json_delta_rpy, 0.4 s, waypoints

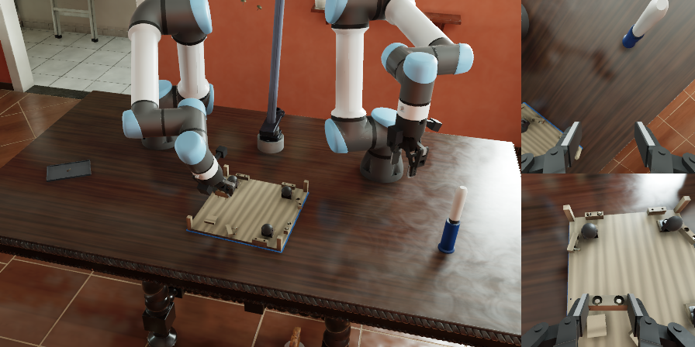R 462 -44 112, -53 10 -84, 18 98 1, 45. L 469 469 296, -1 0 -100, 77 64 0, 63. Camera 1724 401 1075, -80 -20 -56, -25 97 1

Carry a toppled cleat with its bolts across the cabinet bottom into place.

{"right": {"position": {"x": 76.7, "y": -15.5, "z": -11.8}, "rotation": {"roll": 2.9, "pitch": 17.2, "yaw": 3.5}, "grip": 0.40}, "left": {"position": {"x": 0.0, "y": 0.2, "z": -0.1}, "rotation": {"roll": -0.1, "pitch": 0.1, "yaw": 0.0}}}
